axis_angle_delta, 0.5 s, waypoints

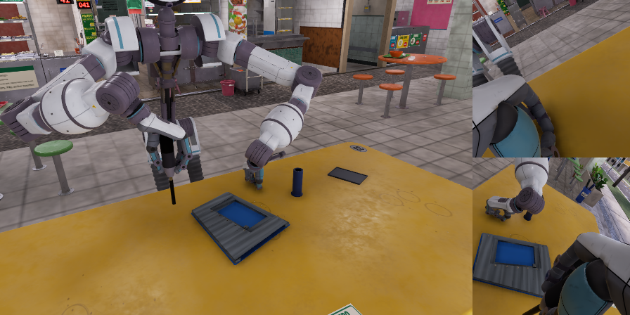R 678 -184 1050, 2 -4 -100, 17 98 -4, 23, tips 20 30 153, 32 71 154, 7 75 154. L 454 218 757, -2 13 -99, 100 0 -2, 0, tips 25 -49 131, 28 -67 134, 9 -55 84. Base. Camera 1529 -368 1458, -83 38 -42, 43 90 -3

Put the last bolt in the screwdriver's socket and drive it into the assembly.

right position: 0.0 0.0 0.1; gripper: 0.8; thumb: 0.4 3.2 -1.0; index: -0.2 -1.4 -0.6; middle: 0.0 -2.0 -1.1
left position: -0.1 0.1 1.2; rotation: 0.02 -0.69 0.72 1.0; thumb: 0.0 -0.2 0.0; index: 0.0 0.1 0.0; middle: 0.0 0.0 -0.3
base: 0.0 0.0 0.0
